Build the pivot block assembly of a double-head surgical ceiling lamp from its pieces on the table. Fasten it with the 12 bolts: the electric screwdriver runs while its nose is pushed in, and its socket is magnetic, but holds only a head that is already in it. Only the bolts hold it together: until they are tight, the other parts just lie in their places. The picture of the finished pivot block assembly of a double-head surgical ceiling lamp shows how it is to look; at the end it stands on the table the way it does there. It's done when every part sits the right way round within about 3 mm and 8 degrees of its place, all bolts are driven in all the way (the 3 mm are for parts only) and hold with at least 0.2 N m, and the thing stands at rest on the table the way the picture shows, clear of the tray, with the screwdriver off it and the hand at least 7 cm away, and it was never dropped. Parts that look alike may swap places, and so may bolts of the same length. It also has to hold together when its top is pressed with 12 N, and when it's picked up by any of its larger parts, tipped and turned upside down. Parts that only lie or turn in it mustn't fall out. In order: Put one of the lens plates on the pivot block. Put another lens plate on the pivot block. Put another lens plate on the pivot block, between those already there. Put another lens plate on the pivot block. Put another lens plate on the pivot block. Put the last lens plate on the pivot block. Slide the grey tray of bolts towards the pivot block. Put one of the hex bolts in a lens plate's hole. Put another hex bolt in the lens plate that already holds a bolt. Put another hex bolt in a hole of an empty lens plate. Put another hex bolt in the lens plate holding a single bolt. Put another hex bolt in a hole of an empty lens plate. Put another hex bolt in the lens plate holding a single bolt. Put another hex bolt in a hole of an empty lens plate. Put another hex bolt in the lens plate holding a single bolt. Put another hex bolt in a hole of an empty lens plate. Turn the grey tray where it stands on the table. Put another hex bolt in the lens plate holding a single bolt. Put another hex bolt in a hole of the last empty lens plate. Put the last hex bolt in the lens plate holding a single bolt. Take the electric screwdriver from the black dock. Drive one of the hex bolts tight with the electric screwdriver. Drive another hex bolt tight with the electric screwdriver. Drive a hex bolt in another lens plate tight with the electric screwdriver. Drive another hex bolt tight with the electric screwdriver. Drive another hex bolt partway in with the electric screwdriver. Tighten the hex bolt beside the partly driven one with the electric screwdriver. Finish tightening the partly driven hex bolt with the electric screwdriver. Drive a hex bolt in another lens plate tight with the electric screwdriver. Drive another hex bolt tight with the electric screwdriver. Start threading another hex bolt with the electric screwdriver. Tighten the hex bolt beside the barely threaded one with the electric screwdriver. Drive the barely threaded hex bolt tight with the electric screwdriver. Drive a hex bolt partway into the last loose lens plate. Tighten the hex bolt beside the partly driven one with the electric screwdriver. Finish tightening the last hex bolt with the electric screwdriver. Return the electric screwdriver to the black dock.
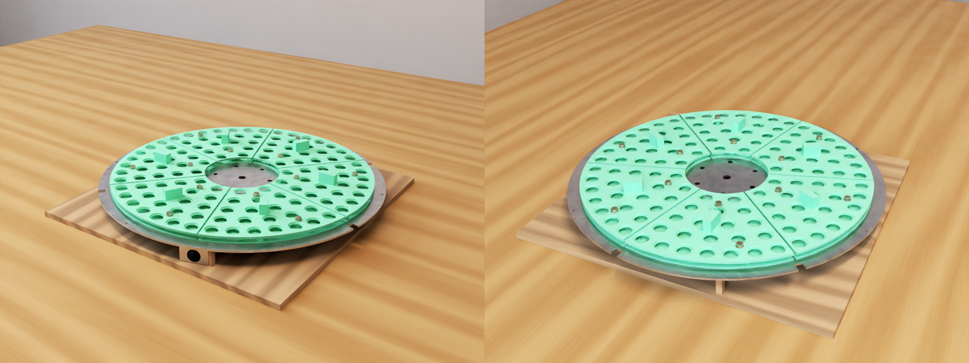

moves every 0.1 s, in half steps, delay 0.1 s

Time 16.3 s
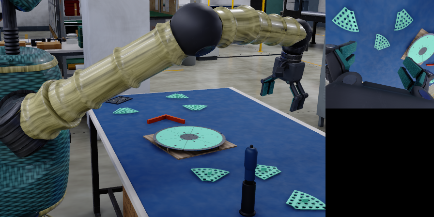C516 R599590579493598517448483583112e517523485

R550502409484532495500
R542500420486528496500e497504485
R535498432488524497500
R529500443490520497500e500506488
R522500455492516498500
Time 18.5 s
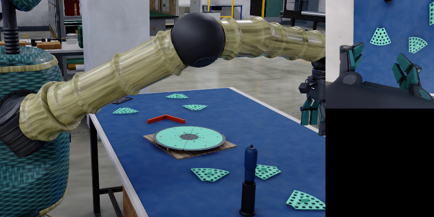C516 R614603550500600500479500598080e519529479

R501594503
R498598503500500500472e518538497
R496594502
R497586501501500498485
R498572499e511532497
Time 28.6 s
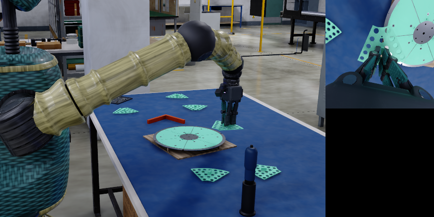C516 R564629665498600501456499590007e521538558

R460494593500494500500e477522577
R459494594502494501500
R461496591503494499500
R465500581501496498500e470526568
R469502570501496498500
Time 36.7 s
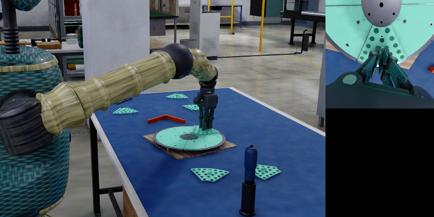C516 R547648702499600501450499587007e510558592

hold
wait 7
R500500500500502500515
R500500500500502500513
hold
hold
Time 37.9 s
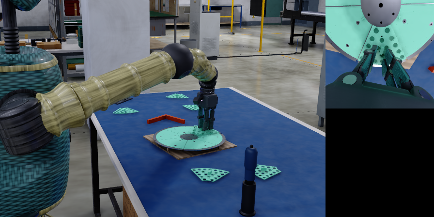C516 R547648702499600501451499587020e510558592

R500498500500500500504
R500496500
R500494500
R498488499
R498480499
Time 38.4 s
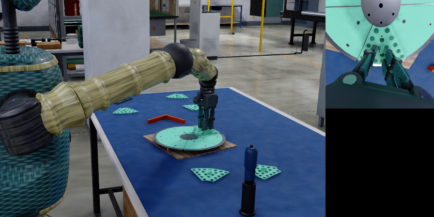C516 R547647702499600501451499587024e510557592

R500472500
R502468501e499490497
R500472500
R500478500
R500484500
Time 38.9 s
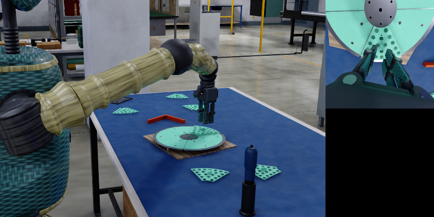C516 R548640702499600501451499587024e509554591

R500490500
hold
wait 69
R500498500
R499496497
R503496490
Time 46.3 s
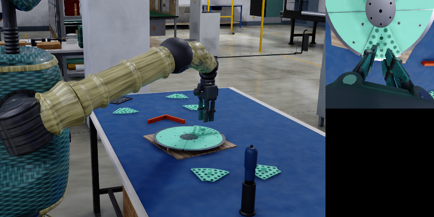C516 R548638702499600501451499587024e509553591

R509496480500504500500
R517496466500506500500
R523496453500508500500e521484459
R530498441500512500500
R537498429500514500500
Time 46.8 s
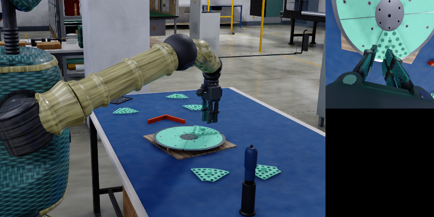C516 R553638691500600501457499590024e513548581

R544496417500516500500e531472430
R547498407500518500500
R551500404499520502500e530478425
R549498403497520501500
R548500405498518499500e522482425
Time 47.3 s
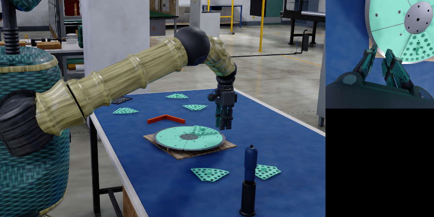C516 R565637667500600501473499596024e521541561

R545500406500518500500
R547500402499518502500
R547500402499520502500e514486427
R546500404498520499500
R548500401498518499500e510490430
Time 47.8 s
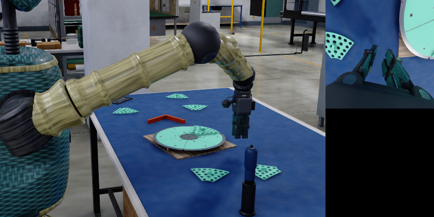C516 R578638641500600501491499600024e525536541

R547498402500518500500
R547500407499518502500e507496435
R542502416497516501500
R536510426498514499500e505502452
R529514438500512500500
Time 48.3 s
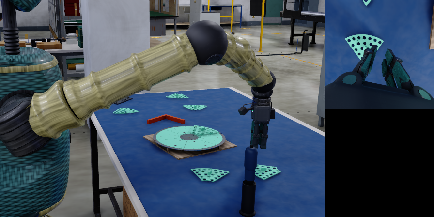C516 R590638617500600501506499600024e527535524

R524518451500510500500
R517522466498508499500
R509524480
R504524493500502500500
R501522498
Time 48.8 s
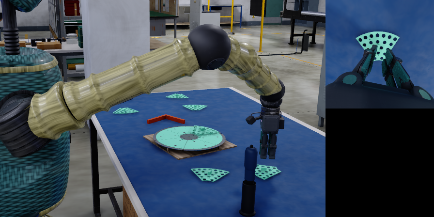C516 R594644608500600501512499599024e528537520

R500518500e507512500
R499510502
R500506500
hold
hold
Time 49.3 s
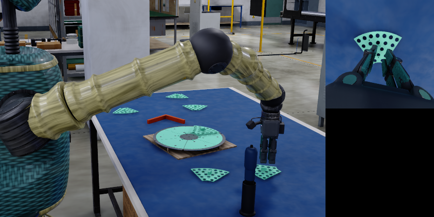C516 R594647608500600501512499599024e529539520

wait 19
R500502500
R501504498
R502508497
R503514495
R504518493
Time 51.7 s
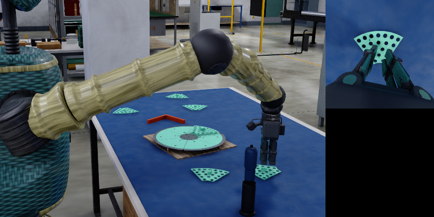C516 R595649607500600501512499599024e530540520

R504520493
R502518497
R501514498
R500510500
R500506500
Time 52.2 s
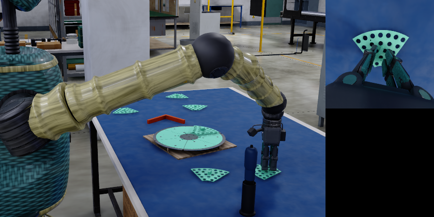C516 R595654606500600501512499599024e530542520

R500504500
R499502502500498500476
R499500502
hold
hold
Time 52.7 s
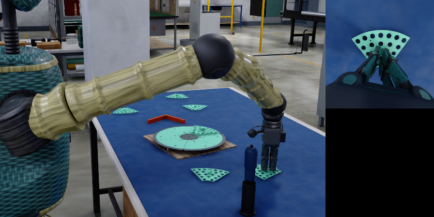C516 R595654606500600501511499599007e531543520

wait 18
R500496500
R500490500e500500496
R500482500
R498472499
R497460501
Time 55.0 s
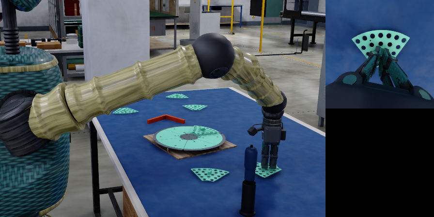C516 R595651606500600501511499599007e530541519

R493452505500502500500
R486452513e489476498
R476452521499504502500
R467458529499506502500
R456464544500506500500e486470520
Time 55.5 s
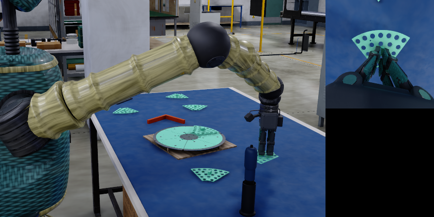C516 R591638611500600501515499599007e526533520

R446476554498506499500
R435488560500508500500
R428496565500510500500e484478539
R424498567500510500500
R426500568499510502500
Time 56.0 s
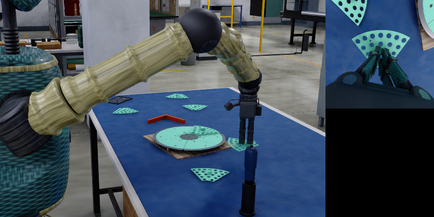C516 R573635627501600500522500597007e522526531

R428500569501510503500e483484550
R427500571502510501500
R426500568502510501500e479486552
R424498567500510500500
R424498567500510500500e475486555
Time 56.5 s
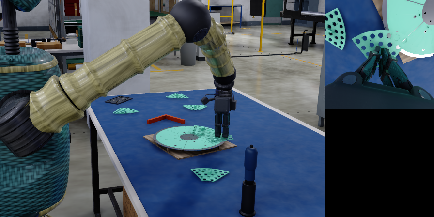C516 R553635645500600500532500595007e516521546

R424498567500510500500
R424500567500510500500e474490557
R423498569502510501500
R423498569502510501500
R426500568500510500500e467494562
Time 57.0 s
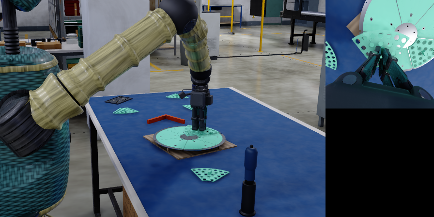C516 R532635664500600500541500591007e508518562

R426500568500510500500
R428504565502510501500
R434506559502508501500e470504552
R443512550500506500500
R458518540500506500500
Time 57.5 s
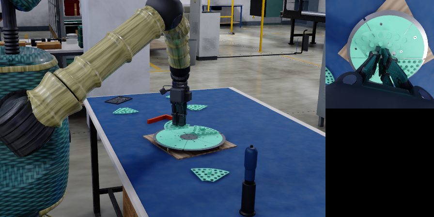C516 R514637680500600500548500588007e499518578

R467522534e487514534
R475526523502502501500
R486528513500502500500
R494524506500502500500
R497520501
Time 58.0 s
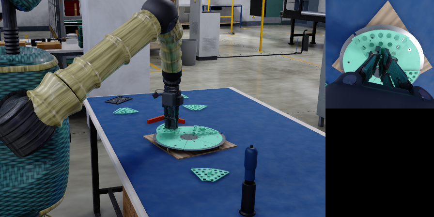C516 R508643686500600500550501586007e496522585

R501514498
R501510498
R499506502
R499504502
hold
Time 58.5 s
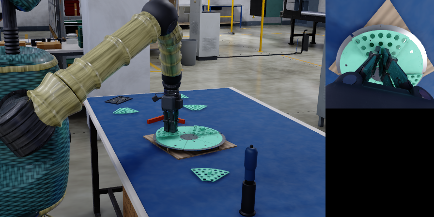C516 R508646686500600500551500586007e496523586

hold
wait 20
R500502500
hold
R498504499e504504498
R498506499501500498500
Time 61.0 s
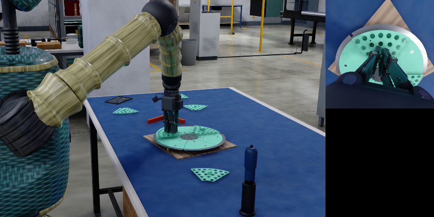C516 R508647686500600500551500586007e497523586

R500506500
R500504500
R498504499
hold
hold
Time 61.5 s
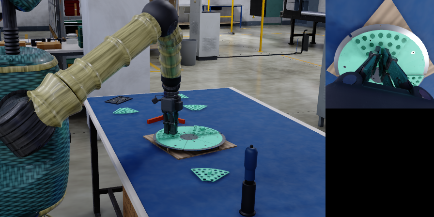C516 R508648686500600500551500586007e497524586

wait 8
R500500500500500500514
R500500500500500500513
hold
hold
R499500502500500500504
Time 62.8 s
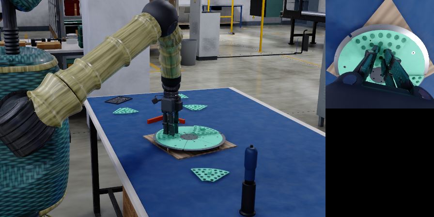C516 R508648686500600500551500586020e497524586

R499496502
R500494500
R501486498
R500480500
R500474500
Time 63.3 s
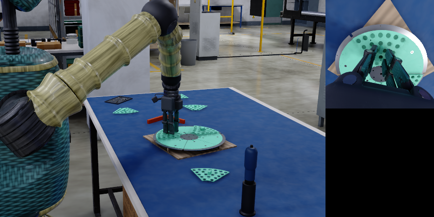C516 R508646686500600500551500586024e496522586

R500470500e502488489
R500472500
R500478500
R498486499
R500490500
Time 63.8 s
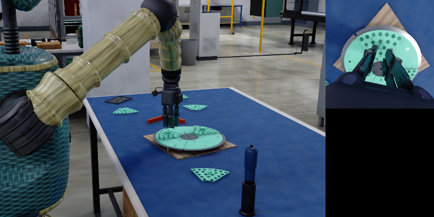C516 R508639686500600500551500586024e496519584

R500496500
hold
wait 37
R500498500
hold
R500496500
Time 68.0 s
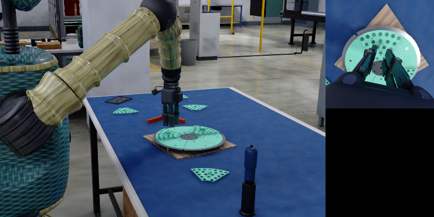C516 R508639686500600500551500586024e496519584

R501496494500496500500
R505496487500492500500
R512496475500486500500
R517496463500480500500e524498463
R524496451500474500500
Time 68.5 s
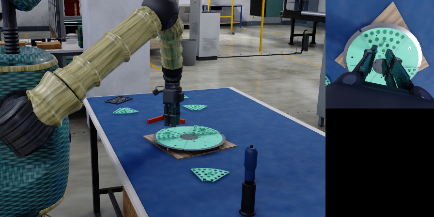C516 R511638681501600500542500591024e498518578

R528498440499466502500
R532498428499460502500e541498429
R537500420500456500500
R538500414500452500500e544504412
R538500411500450500500
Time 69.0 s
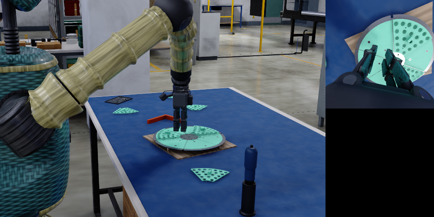C516 R520637661500600501504499600024e509517558

R537502413500450500500e540510410
R537500413498452499500
R537500413497452501500e531512410
R535498412497450501500
R535500412500450500500e526518407
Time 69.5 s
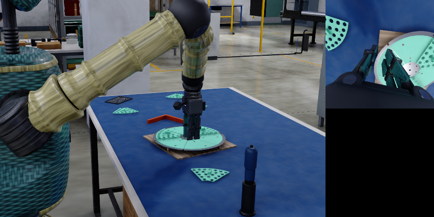C516 R530637637500600501459499591024e518520533

R534500413500452500500
R533502415497452501500e518522409
R532502417498452499500
R531506423500456500500e510522418
R527508433500462500500
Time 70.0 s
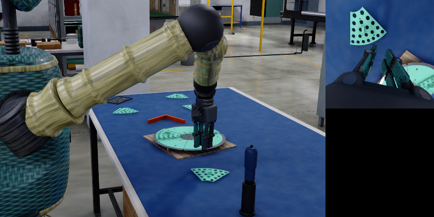C516 R539638614500600501423499564024e522525508

R521516448497470501500e507522448
R514520460497478501500
R510524471498484499500
R507524481500490500500
R502522492500496500500
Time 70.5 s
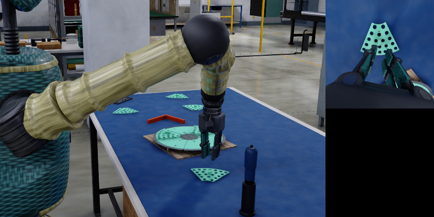C516 R542644604499600501412499547024e524530499

R501518498e506512501
R500514500
R500510500
R499506502
R497504501
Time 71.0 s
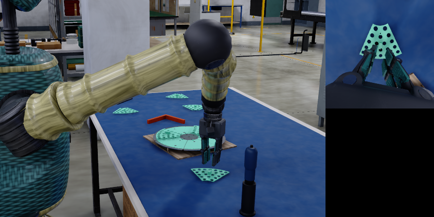C516 R543647604500600501412499547024e525532499

hold
R500500500
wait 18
R500500500
R501504498
R502508497
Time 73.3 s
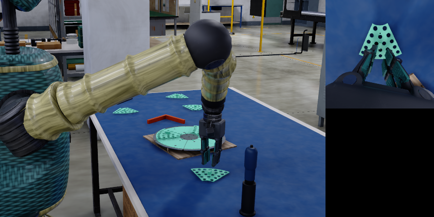C516 R543648604500600501412499547024e525532499

R503514495
R501516494
R501518494
R502518497498502499500
R500516500
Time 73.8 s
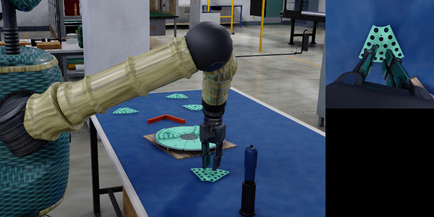C516 R543652602500600500412499547024e526534500

R499510502500500500500e504510500
R499506502
R500504500
hold
R497500501500500500476
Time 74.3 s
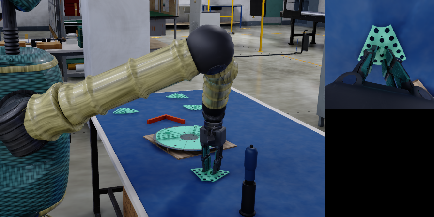C516 R543654602500600500412500548024e527535500

R498500499
R500500500
hold
hold
hold
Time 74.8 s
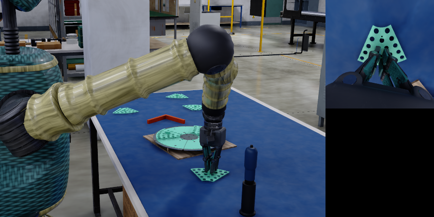C516 R543654602500600500412500548007e527535500

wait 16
R500494500
R500486500
R500472500
R499462502
R498454508e492482493
R496450514500498500500
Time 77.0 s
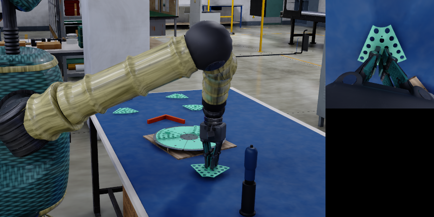C516 R543648602500600500412500548007e525531498

R495452529500496500500
R491456543500494500500e495486529
R489464558498492499500
R487474571500490500500e503496559
R483484585500488500500
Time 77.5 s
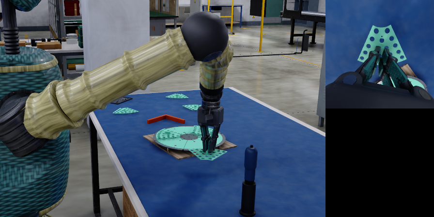C516 R541636613500600500410500543007e524527508

R480494595500488500500e507508585
R479500601500488500500
R478502603500486500500e503518592
R479500601500486500500
R479498601501486498500e496518588
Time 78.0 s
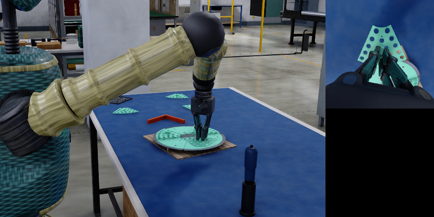C516 R536635639499600499405500532007e524531533

R479498601501486498500
R479500601503488499500e490522589
R478502603502488501500
R476500602500486500500e483528589
R476498602501486498500
